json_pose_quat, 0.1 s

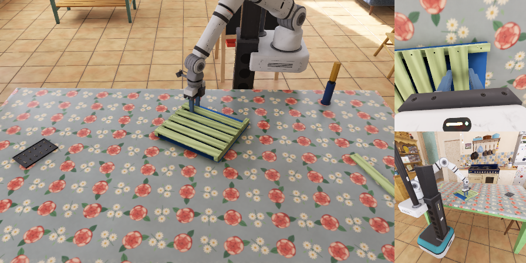R -391 -423 804, -1 0 -100, 45 89 0, 39. Base. Camera -273 -1639 1672, -7 77 -64, 100 9 0
{"arm": {"position": [-0.391, -0.423, 0.804], "rotation": [0.007, -0.232, -0.973, 0.000], "gripper": 0.039}, "base": [0.000, 0.000, 0.000]}

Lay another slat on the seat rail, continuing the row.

{"arm": {"position": [-0.390, -0.422, 0.802], "rotation": [0.007, -0.230, -0.973, -0.001], "gripper": 0.024}}
